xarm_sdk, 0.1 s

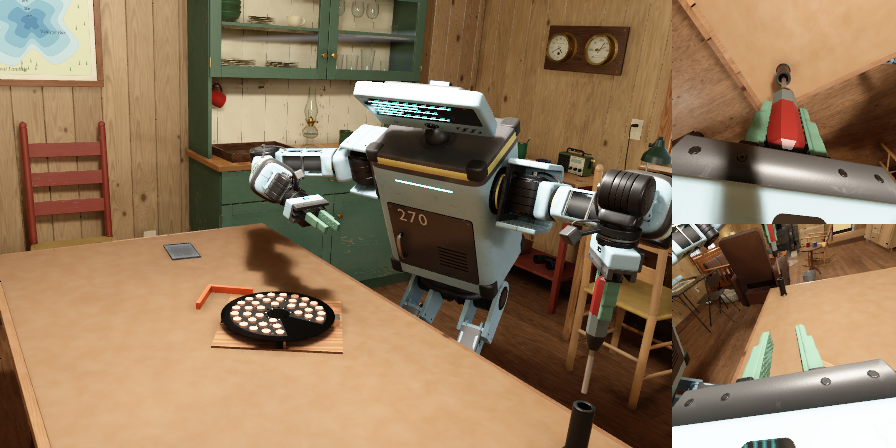R 392 -131 272, 17 95 -26, 98 -17 0, 30. L 495 546 301, 0 -1 -100, -87 -50 1, 32. Base. Camera 1562 740 719, -77 -56 -29, -60 80 6
right.set_servo_cartesian([391.8, -130.8, 271.5, 178.9, -75.1, 81.1])
right.set_gripper_position(235)
left.set_servo_cartesian([495.1, 546.0, 301.3, 179.7, -0.5, -59.9])
left.set_gripper_position(247)
base.move(0.0, 0.0, 0.0)

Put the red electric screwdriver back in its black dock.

right.set_servo_cartesian([391.4, -131.2, 271.6, 178.9, -75.1, 81.1])
left.set_servo_cartesian([494.1, 546.1, 300.3, 179.7, -0.6, -59.8])
left.set_gripper_position(0)
base.move(0.0, -0.1, 0.0)
